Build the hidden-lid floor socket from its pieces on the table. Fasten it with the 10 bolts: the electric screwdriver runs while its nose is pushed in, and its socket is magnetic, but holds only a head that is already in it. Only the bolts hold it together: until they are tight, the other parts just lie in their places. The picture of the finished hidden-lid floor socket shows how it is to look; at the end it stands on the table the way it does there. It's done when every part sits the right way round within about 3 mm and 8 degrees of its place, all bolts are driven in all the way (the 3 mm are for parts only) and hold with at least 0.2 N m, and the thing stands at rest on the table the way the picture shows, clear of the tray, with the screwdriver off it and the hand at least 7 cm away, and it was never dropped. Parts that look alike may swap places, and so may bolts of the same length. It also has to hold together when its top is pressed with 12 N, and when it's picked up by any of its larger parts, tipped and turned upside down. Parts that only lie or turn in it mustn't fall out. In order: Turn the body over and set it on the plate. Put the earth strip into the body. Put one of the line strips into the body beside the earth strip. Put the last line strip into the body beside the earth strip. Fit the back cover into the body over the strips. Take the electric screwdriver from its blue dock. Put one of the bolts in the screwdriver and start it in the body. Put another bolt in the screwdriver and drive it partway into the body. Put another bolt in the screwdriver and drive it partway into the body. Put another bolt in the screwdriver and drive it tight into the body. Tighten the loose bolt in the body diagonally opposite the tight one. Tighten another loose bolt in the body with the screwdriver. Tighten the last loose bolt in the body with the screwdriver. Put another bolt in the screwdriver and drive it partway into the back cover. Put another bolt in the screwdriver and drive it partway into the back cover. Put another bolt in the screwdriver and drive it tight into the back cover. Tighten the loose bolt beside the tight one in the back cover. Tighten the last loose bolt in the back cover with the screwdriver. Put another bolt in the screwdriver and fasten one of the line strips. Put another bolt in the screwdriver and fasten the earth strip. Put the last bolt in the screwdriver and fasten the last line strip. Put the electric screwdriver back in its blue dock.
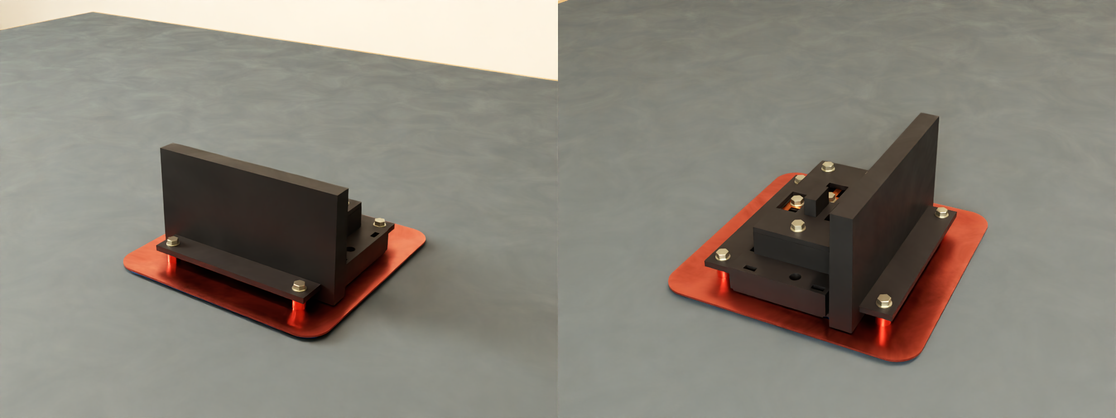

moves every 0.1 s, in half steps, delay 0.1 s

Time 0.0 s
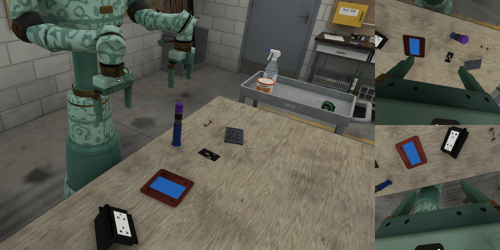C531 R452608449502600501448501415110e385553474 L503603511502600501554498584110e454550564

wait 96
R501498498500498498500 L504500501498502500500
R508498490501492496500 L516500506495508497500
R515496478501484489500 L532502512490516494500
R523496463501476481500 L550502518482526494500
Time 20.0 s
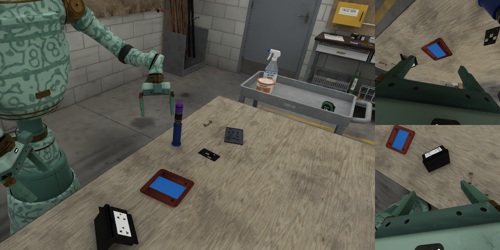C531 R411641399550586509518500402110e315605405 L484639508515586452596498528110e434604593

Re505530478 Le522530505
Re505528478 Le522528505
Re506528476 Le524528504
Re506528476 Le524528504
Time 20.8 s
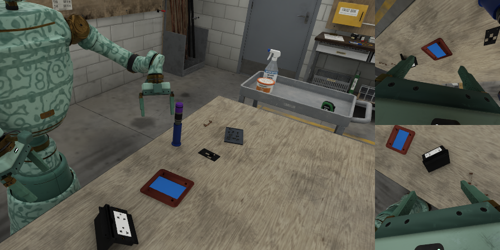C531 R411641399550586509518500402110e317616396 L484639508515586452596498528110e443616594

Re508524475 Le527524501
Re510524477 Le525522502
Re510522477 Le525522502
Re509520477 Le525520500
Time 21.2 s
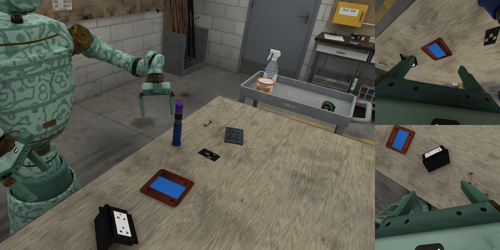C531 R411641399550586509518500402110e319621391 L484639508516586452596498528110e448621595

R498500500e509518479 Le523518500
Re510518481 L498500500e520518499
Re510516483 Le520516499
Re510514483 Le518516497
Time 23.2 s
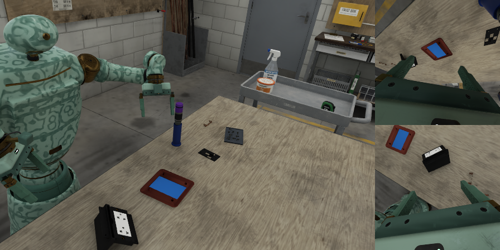C531 R412641399550586510518500402110e327632379 L484640508515586452596498528110e463632593

hold
hold
hold
hold
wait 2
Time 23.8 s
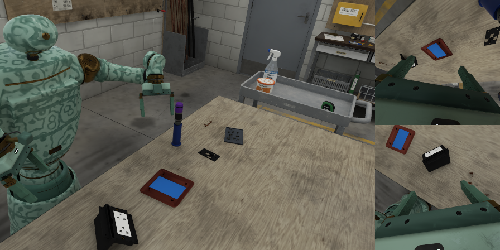C531 R411641399550586510518500402110e327632379 L484640508515586452596498528110e463632593

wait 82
R500500500500500500460
R502504500506506499460
R508510500514514497460
R516520500523528494460
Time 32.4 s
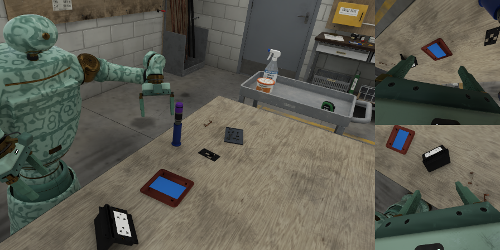C531 R412642399550586510517502401072e326633379 L484640508515586452596498528110e463632593

R525532502535540491462e492536508
R532540502545546490500
R535542501549550489500
R533542502553552490500
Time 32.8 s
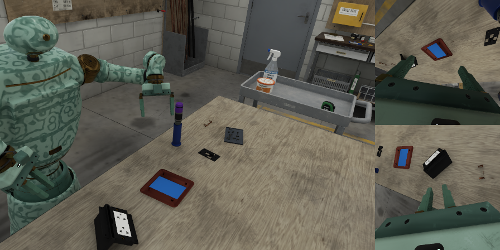C531 R418648400558580516491527404024e325640381 L484640508515586452596499528110e463633593

R532542502558550491500e490554525
R535544501560548493500
R535544501559544495500
R532538502555540496500
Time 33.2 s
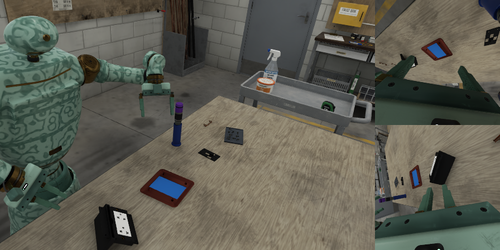C531 R426657400570567524461564433024e323651386 L484640508515586452596499528110e463632593

R527534501551536497500
R518524499537524499500
R511514501522512498500
R504506501510506499500
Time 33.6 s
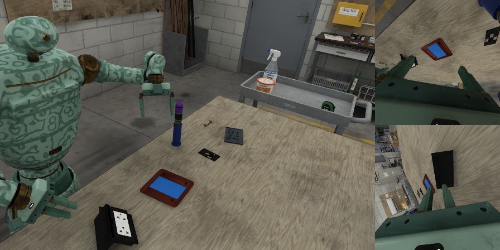C531 R433663400577557528450582472024e323658390 L484640508515586452596498528110e463632593

R502504501504504501500
R500502502504502499500
R500500500
Re503506505
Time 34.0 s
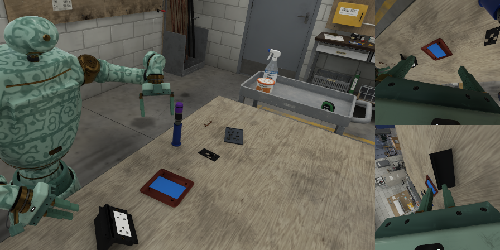C531 R434664400578555529449584479024e323660391 L484640508515586452596498528110e463632593

hold
hold
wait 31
R500500502
R509506504
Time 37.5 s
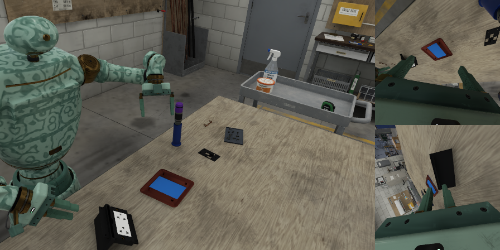C531 R434664400579555529449584479024e323661392 L484640508515586452596498528110e463632593

R520514505
R534524506
R546532509
R552534511
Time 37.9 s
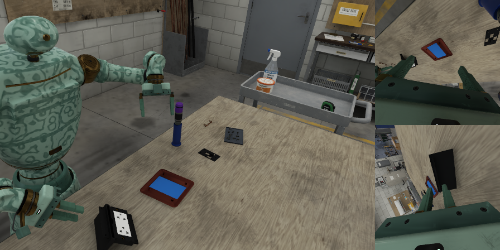C531 R438668401579555529449584479024e327663393 L484640508515586452596498528110e463632593

R551532512
R542528512
R534524510
R523518509
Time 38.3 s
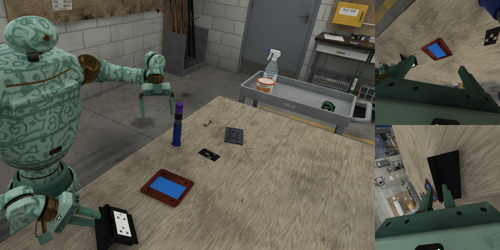C531 R449675403578555529449584479024e337667397 L484640508515586452596498528110e463632593

R516512506
R511506503
R507504502
hold
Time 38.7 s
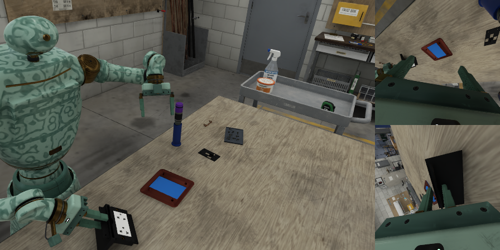C531 R453678405579555529450584479024e341668399 L484640508515586452596498528110e463632593

hold
R498498500500500500476
hold
hold
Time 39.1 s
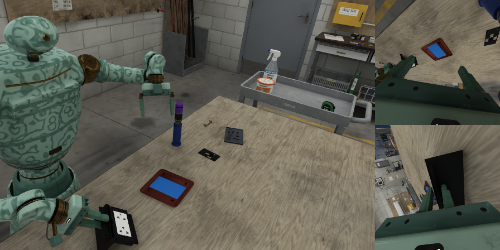C531 R453678405579555529450584479006e341669399 L484640508515586452596498528110e463632593

R500500502
hold
hold
hold
hold
hold
hold
hold
R500500500500500500500
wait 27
R500496502
R500488502 L495498497499498502500
R500476500 L493498496497498505460
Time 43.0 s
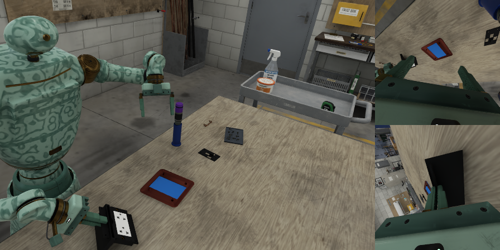C531 R453678405578555529449583479004e341668399 L484640508515586452596498528110e463632593

R498460500498498499500 L490496494496498507460
R497450505493494498500 L487496491492496510460
R495448512483486496500e511480487 L484496488491494513460
R491454523470474495500 L481496484490494517468
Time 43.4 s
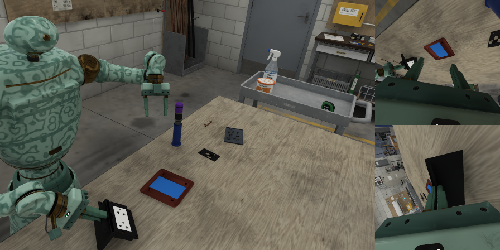C531 R453671405578556529450583476004e343665396 L482640506512585449595505530065e463633593

R488464532457464494500 L479494481489494519500
R487470536451456494500 L474494480489492521500
R486472541447450493500 L472492478488492524500
R486472543446446491500 L471490475486492526500
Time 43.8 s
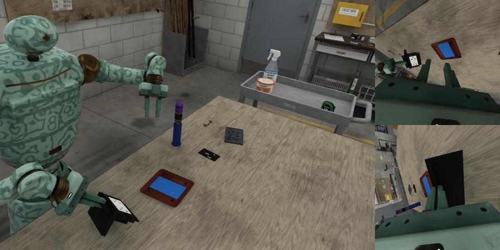C531 R450664412572562530463572441004e345660393 L477639502503582443592520534033e463634592

R484472543449446493500 L471490475487492528500
R484472541450444492500e529476491 L468490473487492530500e499518490
R484472541452442492500 L467490476487492530500
R486472541454440491500 L467490476489492530500
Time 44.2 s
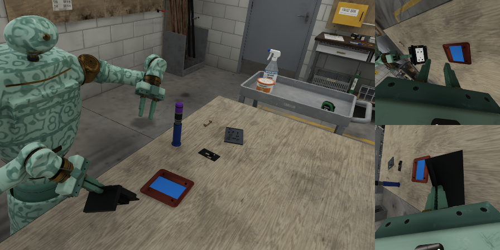C531 R446659420563571532498542409004e350654390 L471638496490575435583542537033e463636590

R486472541455440493500 L469490475489492530500
R484472541457440493500 L469490475489494530500
R484472543459436492500e537474501 L469490475491496531500
R484472543461434492500 L469488475491496531500
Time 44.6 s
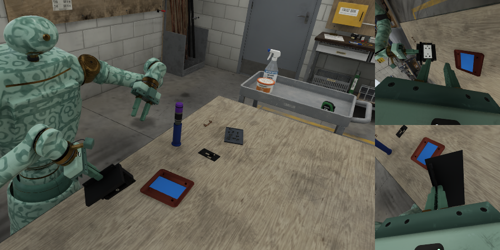C531 R442655428553579532542509410004e357648389 L464636491478566428569562537033e463640588

R485472539463436493500 L469490475491496531500
R485472539465436492500 L469490475493496531500e497526480
R484472541469432491500 L469488475493496531500
R484474541471432493500e540474512 L471490475493498531500
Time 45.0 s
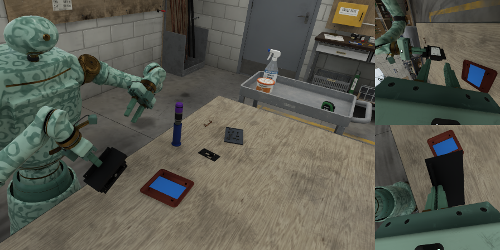C531 R439649436541586532580484442004e366641389 L457634485466556424551579535033e463644584

R484474541471432493500 L474490478495498528500
R486472541473430492500 L477492481496498524500
R484472541475428492500 L480492485497500521500
R484474541478430493500e538474521 L482494488497500519500
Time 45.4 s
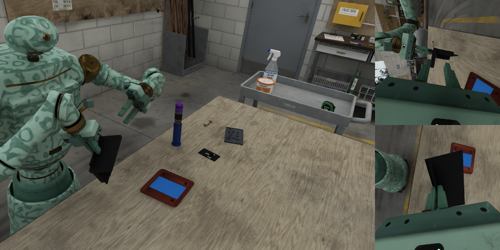C531 R436645443530590531595472487004e374634392 L452633480458546422535588533033e462648581

R486476535482438494500 L485494491498500515500
R489480528486450495500 L488494495499500511500
R490486517493468498500
R494492510498484499500 L498500499499500502500
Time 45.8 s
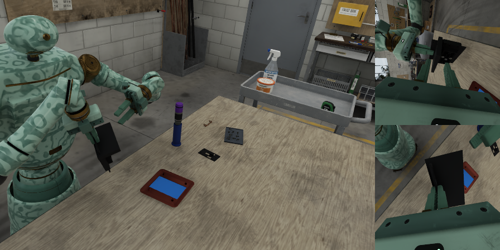C531 R434640450519594529587470539004e381628396 L448632478452538421523592531033e462650579

R497494505500492498500 L498500499
R499496504500496498500 L496498499
R499496502500498500500e499488494 L496496501500500502500
R498496500500498500500 L498498500
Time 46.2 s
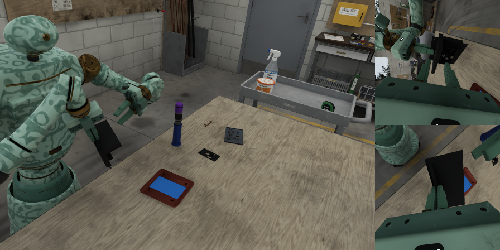C531 R433638452517594529581470550004e383627396 L447632477451537421521593530033e461651579

hold
hold
hold
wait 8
L495500497
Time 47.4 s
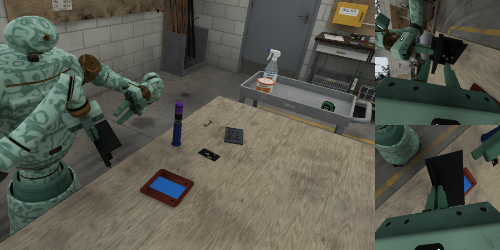C531 R433638452516594529581471551004e382626396 L447632477451537421520593531033e462651579

L491504490
L484508479
L477512469499500502500
L474516463
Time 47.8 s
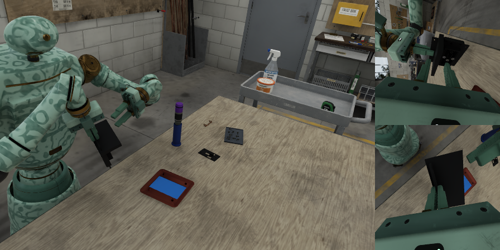C531 R433638452516594529581471551004e382626396 L446633475451537421520593531033e462652577

L474518463499500502500
L477514467
L483508475
L488504485e495512481
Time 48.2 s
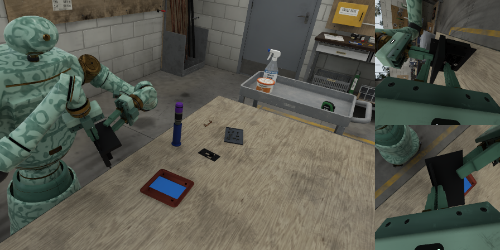C531 R433638452516594529581471551004e382626396 L440637466450535421518594530033e461656570

L492502492
L495502495
L498500499
hold
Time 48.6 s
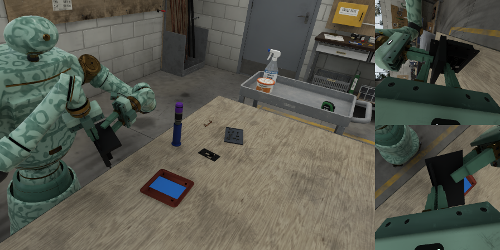C531 R433638452516594529581471551004e382626396 L439637464450535421518594530033e460657567

L499498502500500500467
hold
hold
hold
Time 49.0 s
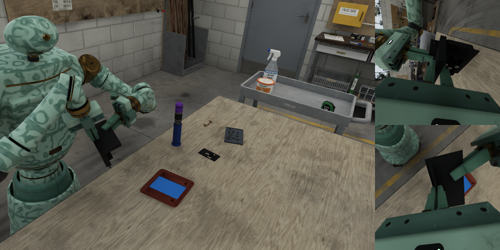C531 R433638452516594529581471551004e382626396 L439637464450535421518594530013e460657567

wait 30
R499498502500500500520
hold
R498500500
hold
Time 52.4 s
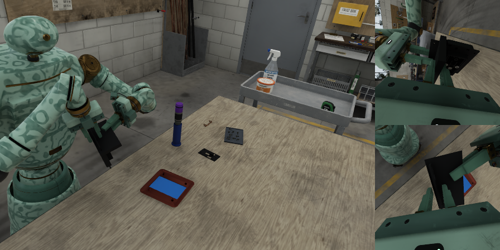C531 R433638452516594529581471551024e382626396 L439638464450535421518594530013e460657567

hold
R498496500 L500496502
R498494500 L501496506
R500494498 L504496509
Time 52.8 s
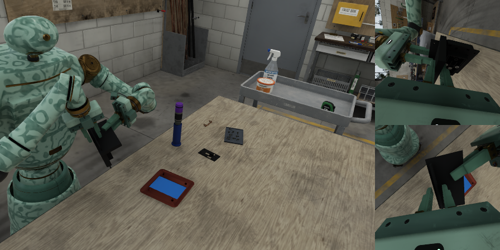C531 R433638452516594529581471551024e382626396 L439637464450535421518594530013e461657567

R500492498 L511498510501498498500
R498490499 L522506505506496490500
R495488497 L535518499514492482500
R495486497 L554536494524488471500
